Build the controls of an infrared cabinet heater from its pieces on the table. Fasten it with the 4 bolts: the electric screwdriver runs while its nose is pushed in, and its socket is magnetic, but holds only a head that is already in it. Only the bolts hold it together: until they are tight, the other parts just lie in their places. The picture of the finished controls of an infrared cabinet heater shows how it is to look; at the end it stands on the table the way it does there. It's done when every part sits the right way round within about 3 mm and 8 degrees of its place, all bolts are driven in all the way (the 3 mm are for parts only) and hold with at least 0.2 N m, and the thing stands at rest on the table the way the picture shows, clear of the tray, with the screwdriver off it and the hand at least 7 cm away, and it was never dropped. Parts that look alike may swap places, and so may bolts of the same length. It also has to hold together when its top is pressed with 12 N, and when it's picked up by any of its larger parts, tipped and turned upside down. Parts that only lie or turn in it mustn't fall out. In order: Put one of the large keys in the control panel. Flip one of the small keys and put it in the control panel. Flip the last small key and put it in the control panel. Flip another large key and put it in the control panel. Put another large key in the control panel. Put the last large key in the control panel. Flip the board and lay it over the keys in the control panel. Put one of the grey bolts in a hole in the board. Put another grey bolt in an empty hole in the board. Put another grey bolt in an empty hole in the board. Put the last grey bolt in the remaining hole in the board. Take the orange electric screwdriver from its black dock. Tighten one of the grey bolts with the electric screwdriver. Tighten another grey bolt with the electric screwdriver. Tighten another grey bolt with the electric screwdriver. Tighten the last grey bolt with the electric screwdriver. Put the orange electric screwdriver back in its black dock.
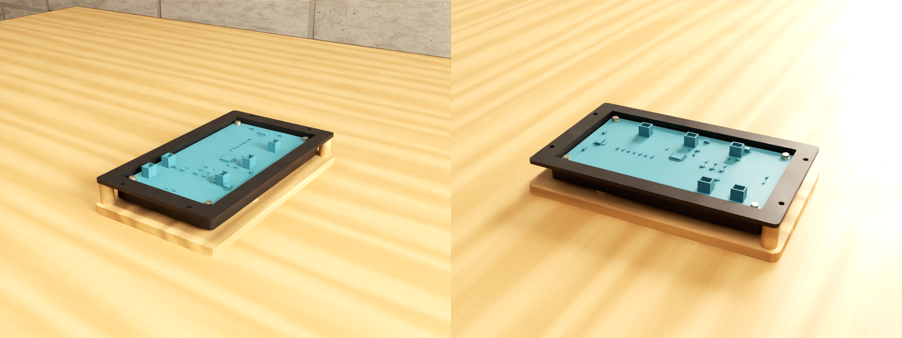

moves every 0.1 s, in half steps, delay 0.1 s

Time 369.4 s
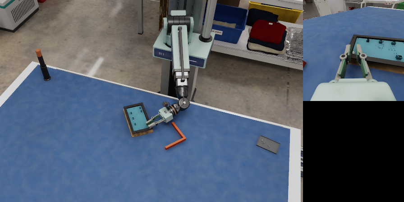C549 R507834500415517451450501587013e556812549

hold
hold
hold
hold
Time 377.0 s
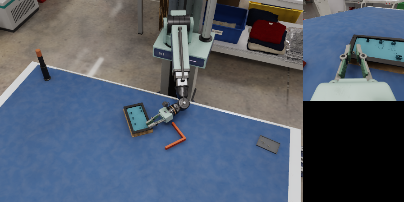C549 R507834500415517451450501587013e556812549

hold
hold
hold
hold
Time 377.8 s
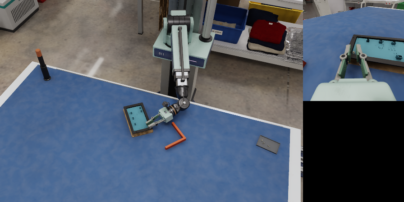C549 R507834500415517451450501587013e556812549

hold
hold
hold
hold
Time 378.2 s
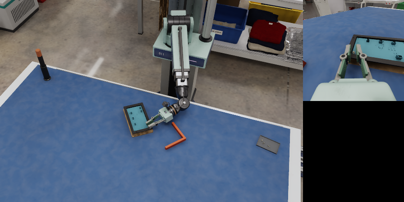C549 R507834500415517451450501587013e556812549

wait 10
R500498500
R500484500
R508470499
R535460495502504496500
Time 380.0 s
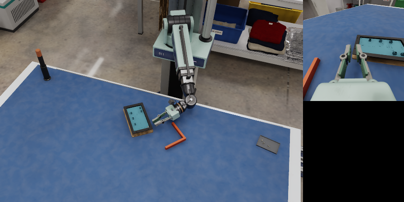C549 R518827498414523455454501589013e563804546

R629506473510516479500
R632506471510518477500
R634508471510518477500
R633508473508518477500
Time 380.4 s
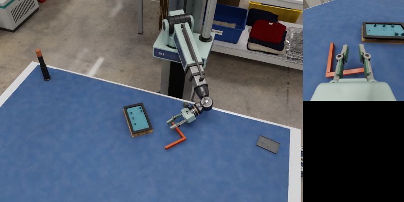C549 R540828494414536465463501593028e581800537

R635508478508516479500
R637508480506516479500
R637506482506518477500
R637506480506518477500
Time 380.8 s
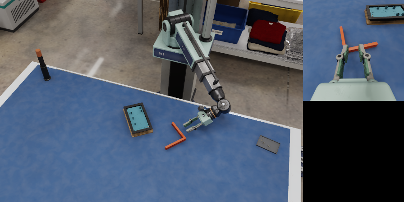C549 R560829490416547474471501596028e599796527

R635504476506518477500
R637506474504518476500
R637508474504518476500
R633506473504518476500
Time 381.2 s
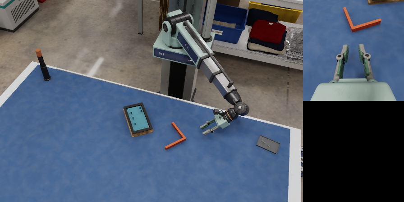C549 R586830486421560485482501598028e617791517

R632504471504518476500
R628504471502518476500
R628506471502518476500
R627508475500516476500
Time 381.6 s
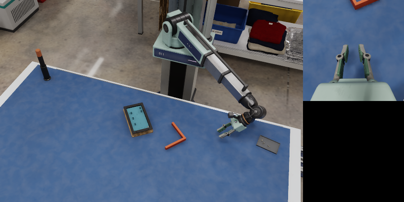C549 R605831482428569493491501600028e633787506

R627508479500516476500
R629506479500518476500
R631506477500518476500
R631506473500518476500
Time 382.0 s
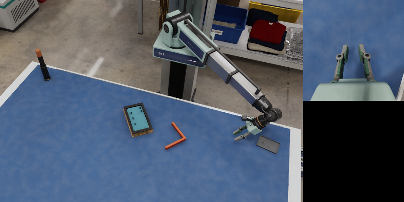C549 R629832477439579501503501600028e648784498

R631504475498516476500
R633504477498516476500
R629504479498516476500
R610506483498514480500
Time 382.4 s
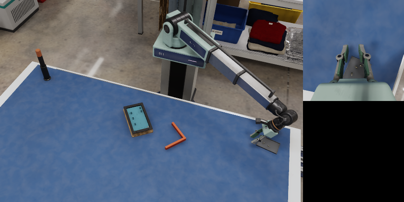C549 R649833474449586505511501599028e663781490

R590508487498512484500
R569508489497510486500
R553506491497508490500
R535504493499504492500
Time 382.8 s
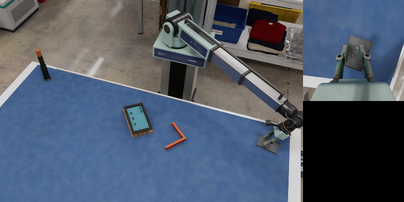C549 R667834471459591507519501598028e674780486

hold
hold
R500500500500500500500
hold
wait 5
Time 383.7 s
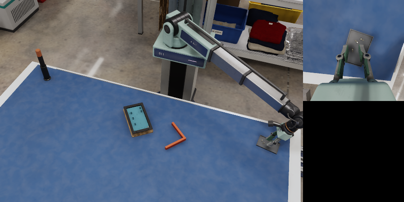C549 R670835470461592507521501598028e676780485

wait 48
R500506500500500500483
R498520496500498500500
R499530494500496502500
R499532494
R498524498
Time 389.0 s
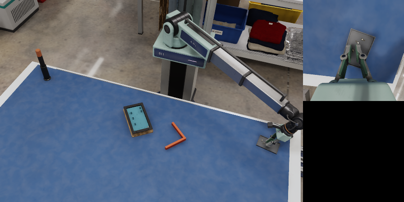C549 R670838469461592507519501598011e676782485

R498514500
hold
R500504500
R500504500
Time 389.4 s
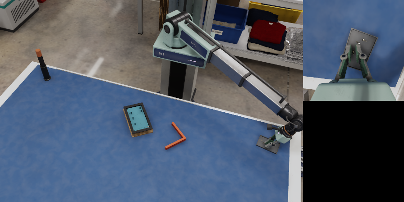C549 R669840469461592506519501598011e676785484

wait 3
R500504500500500500494
R500504500500500500494
R500504500500500500494
hold
hold
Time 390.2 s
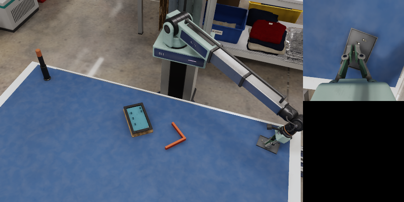C549 R669840469461592506519501598006e676785484

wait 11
R500500500
R500492500
R502486498
R508488497
R512496497
R510508497
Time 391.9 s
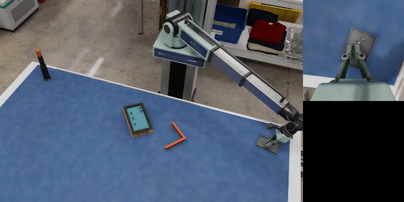C549 R670839469461592506519501598006e677784484

R504512498
hold
R500504500500500500506
hold
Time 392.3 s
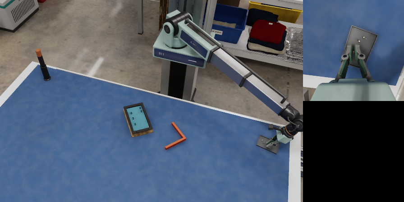C549 R671840469460592506519501598006e678785484

hold
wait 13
R500498500
R500488500
R500476502498500496500
